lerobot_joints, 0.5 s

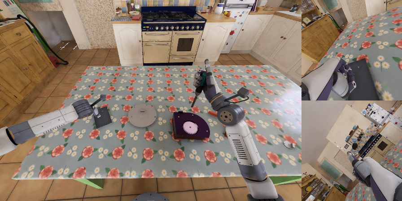R joints 6 27 -3 122 54 -22 69, 559 -169 1100, 42 90 14, 88 -44 18, 0, tips 68 94 79, 22 41 71, 5 36 68, -11 34 65, -27 37 67. L joints 50 59 -73 104 29 -68 100, 566 331 795, 11 -16 -98, -76 -65 2, 0, tips 18 -41 106, 19 -53 107, 6 -45 63, -10 -43 56, -22 -42 51. Torso joints 678. Base. Camera 130 0 1390, 68 0 -73, 0 -100 0
{"right_j1.pos": 6.3, "right_j2.pos": 27.3, "right_j3.pos": -3.0, "right_j4.pos": 122.3, "right_j5.pos": 53.6, "right_j6.pos": -21.6, "right_j7.pos": 69.4, "right_grip.pos": 0, "right_thumb_x.pos": 67.6, "right_thumb_y.pos": 93.8, "right_thumb_z.pos": 79.3, "right_index_x.pos": 21.7, "right_index_y.pos": 40.8, "right_index_z.pos": 71.4, "right_middle_x.pos": 4.7, "right_middle_y.pos": 36.5, "right_middle_z.pos": 67.7, "right_ring_x.pos": -11.1, "right_ring_y.pos": 33.9, "right_ring_z.pos": 65.5, "right_little_x.pos": -27.4, "right_little_y.pos": 36.6, "right_little_z.pos": 67.1, "left_j1.pos": 50.2, "left_j2.pos": 59.3, "left_j3.pos": -72.7, "left_j4.pos": 103.8, "left_j5.pos": 28.9, "left_j6.pos": -68.3, "left_j7.pos": 100.1, "left_grip.pos": 0, "left_thumb_x.pos": 17.9, "left_thumb_y.pos": -40.6, "left_thumb_z.pos": 105.6, "left_index_x.pos": 19.0, "left_index_y.pos": -53.2, "left_index_z.pos": 107.3, "left_middle_x.pos": 6.4, "left_middle_y.pos": -45.1, "left_middle_z.pos": 62.8, "left_ring_x.pos": -9.8, "left_ring_y.pos": -42.7, "left_ring_z.pos": 55.8, "left_little_x.pos": -22.3, "left_little_y.pos": -41.5, "left_little_z.pos": 50.6, "t1.pos": 678.0, "forward.pos": 0.0, "left.pos": 0.0, "turn_left.pos": 0.0}

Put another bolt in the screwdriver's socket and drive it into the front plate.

{"right_j1.pos": 19.4, "right_j2.pos": 23.4, "right_j3.pos": -7.2, "right_j4.pos": 127.0, "right_j5.pos": 51.3, "right_j6.pos": -37.0, "right_j7.pos": 77.7, "right_grip.pos": 0, "right_thumb_x.pos": 64.0, "right_thumb_y.pos": 95.7, "right_thumb_z.pos": 79.3, "right_index_x.pos": 21.8, "right_index_y.pos": 41.4, "right_index_z.pos": 68.0, "right_middle_x.pos": 4.8, "right_middle_y.pos": 38.7, "right_middle_z.pos": 61.8, "right_ring_x.pos": -11.2, "right_ring_y.pos": 35.9, "right_ring_z.pos": 60.6, "right_little_x.pos": -28.0, "right_little_y.pos": 38.3, "right_little_z.pos": 63.7, "left_j1.pos": 48.8, "left_j2.pos": 58.6, "left_j3.pos": -71.1, "left_j4.pos": 104.8, "left_j5.pos": 33.9, "left_j6.pos": -59.2, "left_j7.pos": 98.3, "left_grip.pos": 0, "left_thumb_x.pos": 19.0, "left_thumb_y.pos": -46.5, "left_thumb_z.pos": 102.2, "left_index_x.pos": 20.0, "left_index_y.pos": -47.4, "left_index_z.pos": 104.0, "left_middle_x.pos": 6.4, "left_middle_y.pos": -45.0, "left_middle_z.pos": 63.5, "left_ring_x.pos": -9.9, "left_ring_y.pos": -42.8, "left_ring_z.pos": 55.6, "left_little_x.pos": -22.1, "left_little_y.pos": -41.5, "left_little_z.pos": 50.6, "t1.pos": 679.5, "forward.pos": 0.0, "left.pos": 0.2, "turn_left.pos": 0.0}
